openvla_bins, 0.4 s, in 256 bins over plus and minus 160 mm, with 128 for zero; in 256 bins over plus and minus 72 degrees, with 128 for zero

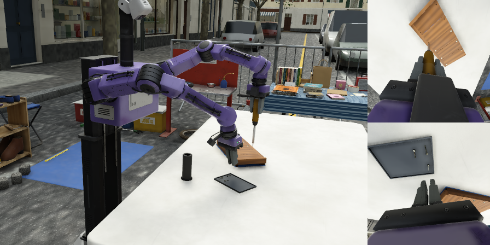R 206 162 1489, 18 89 42, -65 -21 73, 10. L 341 -56 1669, -3 96 28, -79 -20 58, 29. Base. Camera 1392, 3 -96 -28

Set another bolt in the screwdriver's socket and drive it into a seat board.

127 143 132 127 131 130 27 128 128 128 128 128 128 0 128 128 128
